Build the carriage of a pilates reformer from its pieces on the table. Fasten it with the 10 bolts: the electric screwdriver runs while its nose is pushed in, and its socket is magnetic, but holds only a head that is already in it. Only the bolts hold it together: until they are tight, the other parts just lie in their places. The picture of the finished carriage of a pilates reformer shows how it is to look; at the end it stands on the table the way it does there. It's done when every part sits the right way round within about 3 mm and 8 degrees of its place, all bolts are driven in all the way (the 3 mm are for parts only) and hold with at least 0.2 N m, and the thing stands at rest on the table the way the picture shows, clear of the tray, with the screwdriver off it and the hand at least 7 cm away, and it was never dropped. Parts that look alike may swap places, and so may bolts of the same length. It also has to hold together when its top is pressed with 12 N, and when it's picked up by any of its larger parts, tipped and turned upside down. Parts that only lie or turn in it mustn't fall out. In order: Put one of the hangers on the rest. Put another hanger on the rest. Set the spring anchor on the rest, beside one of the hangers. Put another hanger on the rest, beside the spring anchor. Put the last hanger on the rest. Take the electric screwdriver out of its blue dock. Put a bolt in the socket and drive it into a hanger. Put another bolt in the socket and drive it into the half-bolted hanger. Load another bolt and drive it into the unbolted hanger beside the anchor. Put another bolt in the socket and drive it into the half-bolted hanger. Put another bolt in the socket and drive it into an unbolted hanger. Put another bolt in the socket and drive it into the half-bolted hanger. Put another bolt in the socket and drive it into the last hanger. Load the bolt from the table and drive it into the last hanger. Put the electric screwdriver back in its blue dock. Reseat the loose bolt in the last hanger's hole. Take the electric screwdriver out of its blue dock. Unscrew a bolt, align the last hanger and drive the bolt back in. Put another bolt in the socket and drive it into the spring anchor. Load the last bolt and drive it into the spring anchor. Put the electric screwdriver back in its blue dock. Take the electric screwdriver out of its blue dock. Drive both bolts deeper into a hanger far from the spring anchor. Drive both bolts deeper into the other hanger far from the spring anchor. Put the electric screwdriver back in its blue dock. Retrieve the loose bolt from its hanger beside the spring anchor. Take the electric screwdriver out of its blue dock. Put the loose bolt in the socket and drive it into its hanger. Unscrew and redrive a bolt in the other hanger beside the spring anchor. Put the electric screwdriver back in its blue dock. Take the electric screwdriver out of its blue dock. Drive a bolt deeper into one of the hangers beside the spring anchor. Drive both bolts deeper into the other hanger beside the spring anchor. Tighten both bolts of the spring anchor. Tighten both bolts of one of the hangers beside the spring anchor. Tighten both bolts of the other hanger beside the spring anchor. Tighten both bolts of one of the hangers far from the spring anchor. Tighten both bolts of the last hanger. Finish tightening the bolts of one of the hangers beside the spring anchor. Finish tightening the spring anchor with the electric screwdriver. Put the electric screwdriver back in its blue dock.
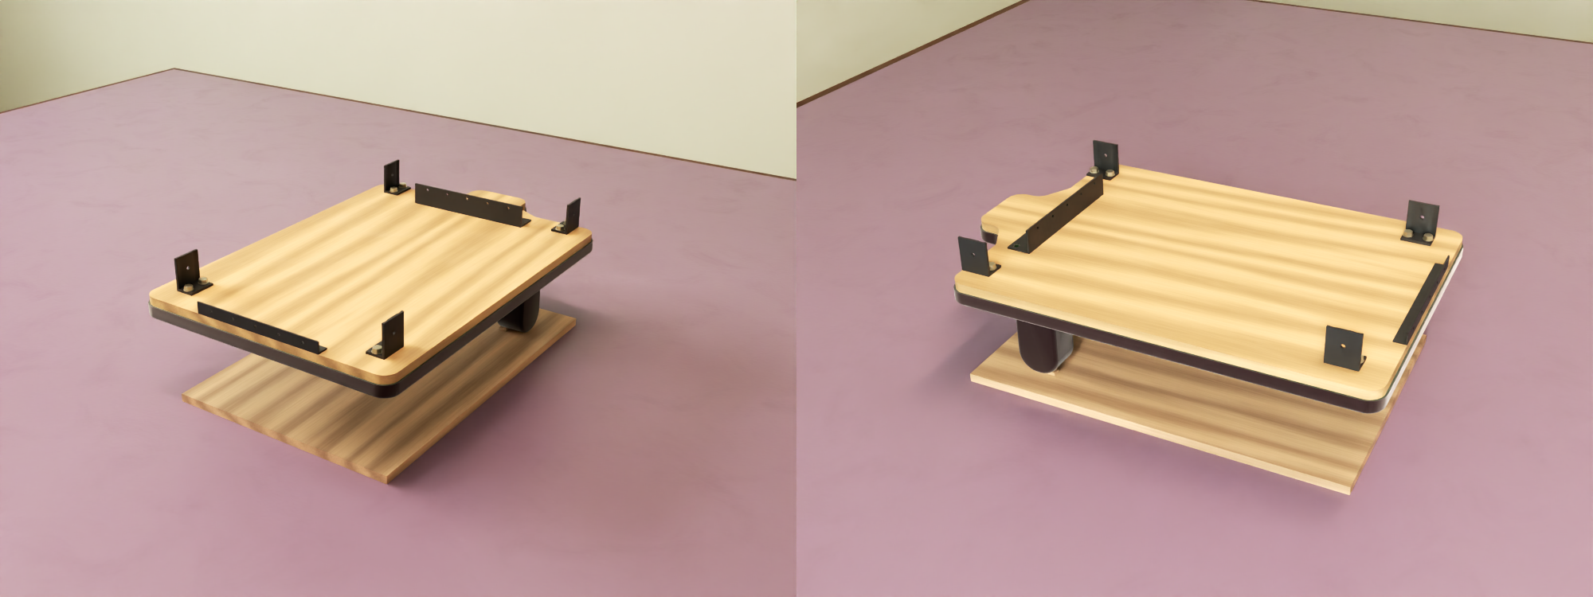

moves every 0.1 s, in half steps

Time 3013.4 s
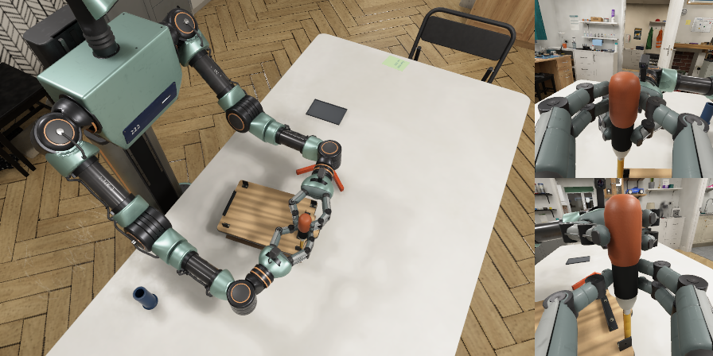C556 R514721354566502575575500434023t500482645i512521646m488521646e409713356 L516709355465498406407498535027t500522645i512478645m488478645e471711456

R497510500 L500508503
R496512498 L501510502
R496510498 L501510502
L500506503
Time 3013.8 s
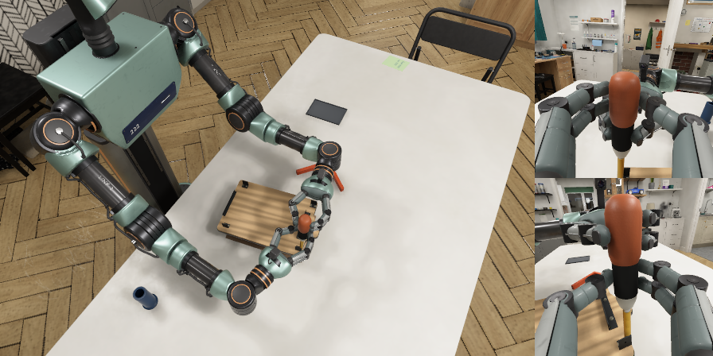C556 R514722354566502575575500434023t500482645i512521646m488521646e410713355 L516710355464498407407499536027t500522645i512478645m488479645e471710456

hold
hold
hold
Rt500531483
